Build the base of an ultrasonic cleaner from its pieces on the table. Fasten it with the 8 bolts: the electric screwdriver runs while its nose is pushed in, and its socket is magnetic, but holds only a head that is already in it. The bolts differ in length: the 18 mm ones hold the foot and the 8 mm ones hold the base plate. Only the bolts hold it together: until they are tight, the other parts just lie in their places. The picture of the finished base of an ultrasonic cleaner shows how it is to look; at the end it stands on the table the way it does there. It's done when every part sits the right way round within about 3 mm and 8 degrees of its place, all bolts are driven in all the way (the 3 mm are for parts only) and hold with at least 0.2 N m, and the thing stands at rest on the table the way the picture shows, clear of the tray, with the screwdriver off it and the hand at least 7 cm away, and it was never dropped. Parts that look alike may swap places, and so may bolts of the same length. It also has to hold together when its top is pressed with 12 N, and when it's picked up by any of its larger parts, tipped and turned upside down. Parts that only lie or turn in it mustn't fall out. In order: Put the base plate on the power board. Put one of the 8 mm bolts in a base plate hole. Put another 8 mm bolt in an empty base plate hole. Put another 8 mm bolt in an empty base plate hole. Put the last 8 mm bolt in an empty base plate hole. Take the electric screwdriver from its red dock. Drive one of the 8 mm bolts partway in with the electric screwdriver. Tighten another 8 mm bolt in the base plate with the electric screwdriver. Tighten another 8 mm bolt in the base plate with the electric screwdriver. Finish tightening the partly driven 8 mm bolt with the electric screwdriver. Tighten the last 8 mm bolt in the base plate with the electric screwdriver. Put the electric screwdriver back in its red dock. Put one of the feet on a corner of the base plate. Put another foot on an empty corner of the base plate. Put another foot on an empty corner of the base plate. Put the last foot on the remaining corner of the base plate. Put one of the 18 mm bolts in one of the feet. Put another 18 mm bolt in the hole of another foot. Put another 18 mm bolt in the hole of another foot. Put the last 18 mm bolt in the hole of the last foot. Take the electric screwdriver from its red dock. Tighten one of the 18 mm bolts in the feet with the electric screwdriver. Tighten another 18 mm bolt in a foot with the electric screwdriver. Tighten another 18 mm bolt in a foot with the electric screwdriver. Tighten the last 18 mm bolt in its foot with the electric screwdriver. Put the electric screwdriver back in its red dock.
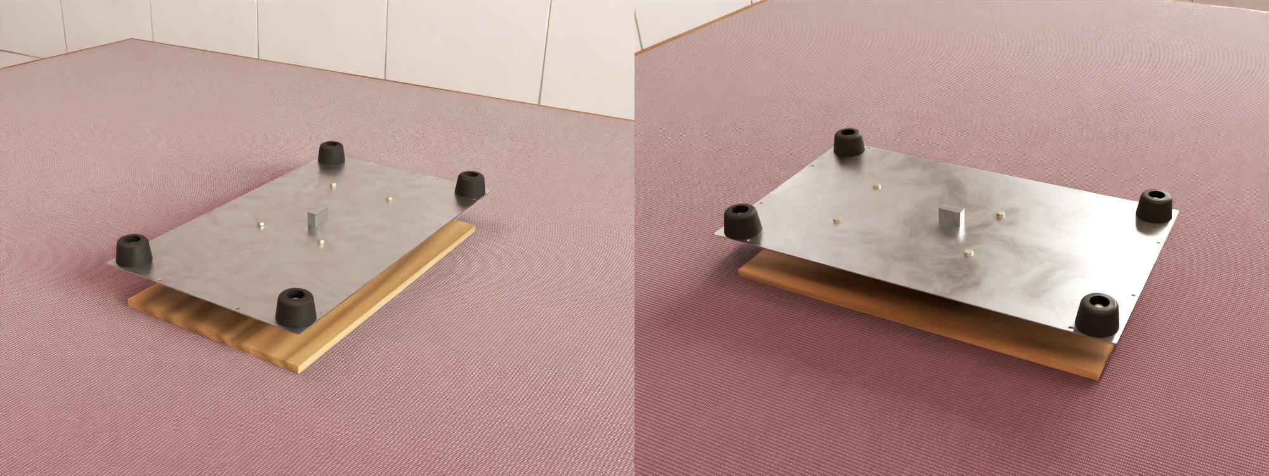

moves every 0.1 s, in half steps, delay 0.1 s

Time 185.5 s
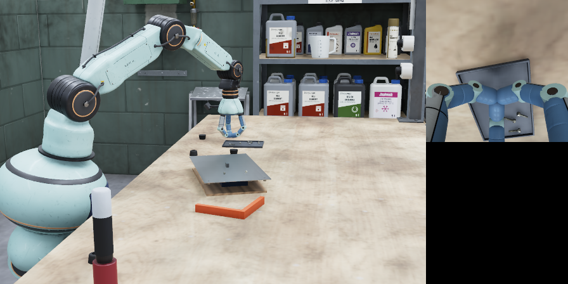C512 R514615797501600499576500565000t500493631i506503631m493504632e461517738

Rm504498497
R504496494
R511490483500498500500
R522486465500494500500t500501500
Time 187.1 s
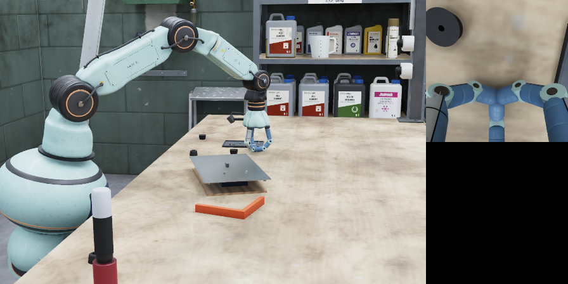C512 R536622765500600499564501577000t500493631i506503631m493504632e472518723

Rt500501500m504498497
Ri499500500m502499499
Rt500499500i500500501m499500500
Rt500497500i502501500m498501500
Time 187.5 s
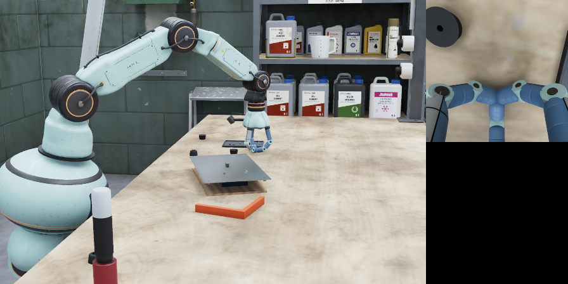C512 R536622765500600499564501576000t500493631i506504631m493504632e472518723

Rt500495500i504502500m496502500
Rt500493500i507504500m494504499
Rt500494501i506504501m495504500
hold
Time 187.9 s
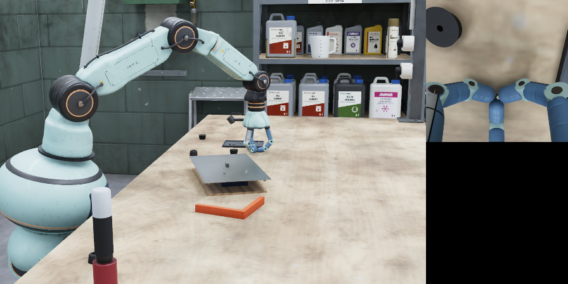C512 R536622765500600499564501576012t500486632i512507631m488507631e472518723

Ri502501501m499501501
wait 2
R500498500i500500501
R500494500
R500490500502508500500
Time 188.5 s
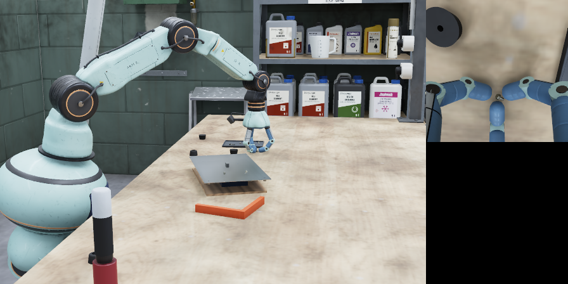C512 R536621765500600499564501576015t500484632i514508633m487508632e471518723

R500486502502518498500i499500500
R498486500502532498500
R498488498504548498500
R498490498506558498500
